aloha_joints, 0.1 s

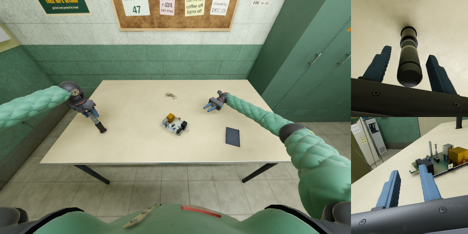R joints 53 40 -67 65 149 -102 75, 776 -244 121, -57 82 -6, 82 58 0, 31. L joints 48 76 -57 108 76 -83 30, 675 545 167, 5 0 -100, 0 -100 0, 56. Torso joints 735. Base. Head -1 47. Camera 142 2 733, 67 -1 -74, -1 -100 0
[0.831, 1.320, -0.988, 1.886, 1.330, -1.440, 0.528, 0.51, 0.927, 0.697, -1.174, 1.126, 2.605, -1.781, 1.301, 0.28, 0.735, 0.000, 0.000, 0.000, -0.011, 0.825]

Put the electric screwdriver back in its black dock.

[0.864, 1.330, -0.960, 1.902, 1.363, -1.495, 0.528, 0.51, 0.927, 0.698, -1.174, 1.127, 2.606, -1.780, 1.301, 0.28, 0.735, 0.000, 0.000, 0.000, -0.012, 0.825]
